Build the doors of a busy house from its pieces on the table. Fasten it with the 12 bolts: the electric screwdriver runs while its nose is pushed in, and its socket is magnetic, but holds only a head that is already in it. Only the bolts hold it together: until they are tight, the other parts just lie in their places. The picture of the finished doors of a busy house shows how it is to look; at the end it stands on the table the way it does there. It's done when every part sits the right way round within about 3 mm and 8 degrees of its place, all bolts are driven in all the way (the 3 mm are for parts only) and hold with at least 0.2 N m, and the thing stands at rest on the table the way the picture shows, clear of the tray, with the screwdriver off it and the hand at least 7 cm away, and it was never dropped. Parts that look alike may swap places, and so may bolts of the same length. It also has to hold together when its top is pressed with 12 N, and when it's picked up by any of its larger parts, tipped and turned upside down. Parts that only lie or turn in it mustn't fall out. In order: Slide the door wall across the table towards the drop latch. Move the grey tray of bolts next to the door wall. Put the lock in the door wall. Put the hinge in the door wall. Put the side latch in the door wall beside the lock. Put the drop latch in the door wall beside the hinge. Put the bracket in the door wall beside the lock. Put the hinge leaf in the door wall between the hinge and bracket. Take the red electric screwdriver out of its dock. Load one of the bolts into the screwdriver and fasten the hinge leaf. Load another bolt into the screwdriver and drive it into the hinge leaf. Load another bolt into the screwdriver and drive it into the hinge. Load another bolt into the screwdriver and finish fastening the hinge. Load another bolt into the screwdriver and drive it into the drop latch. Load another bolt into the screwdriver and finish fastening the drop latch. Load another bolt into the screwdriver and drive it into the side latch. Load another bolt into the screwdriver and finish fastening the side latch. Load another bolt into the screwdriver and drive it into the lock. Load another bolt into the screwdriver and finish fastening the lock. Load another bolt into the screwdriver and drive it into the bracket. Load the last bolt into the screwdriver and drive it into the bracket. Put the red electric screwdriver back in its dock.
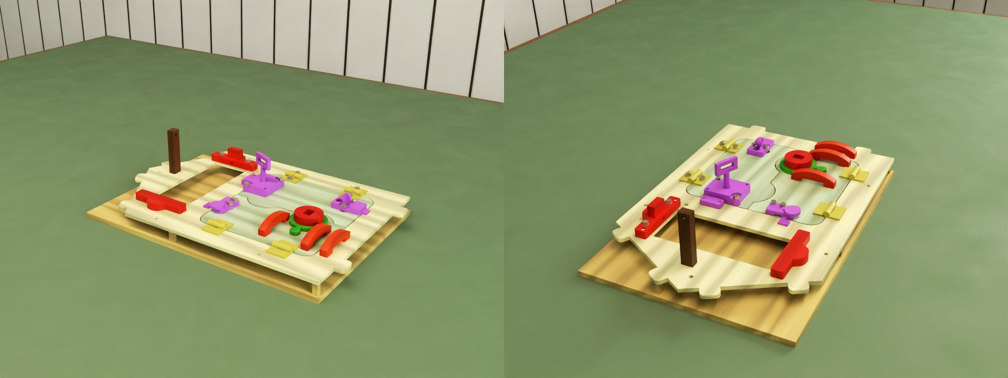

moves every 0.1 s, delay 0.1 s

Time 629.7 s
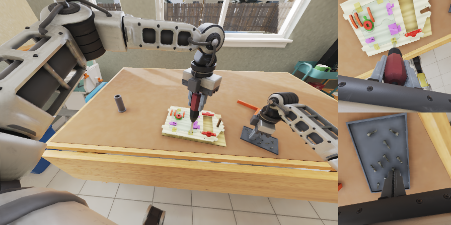C542 R599614330500600500452500413002e602565258 L524568332502600500571499430034e453509320 E520542

hold
hold
hold
hold
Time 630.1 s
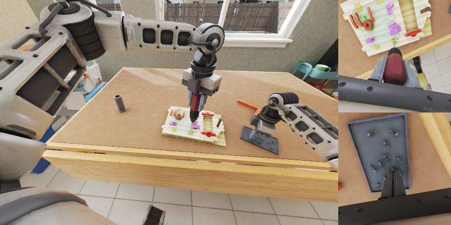C542 R599614330500600500452500413002e602565258 L524568332502600500571499430034e453509320 E520542

hold
hold
hold
hold
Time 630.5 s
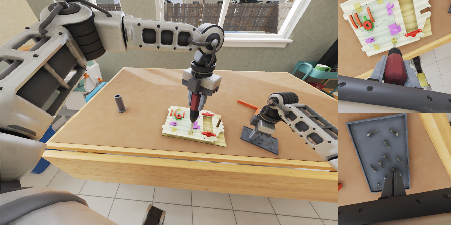C542 R599614330500600500452500413002e602565258 L524568332502600500571499430034e453509320 E520542

hold
hold
hold
R500496500
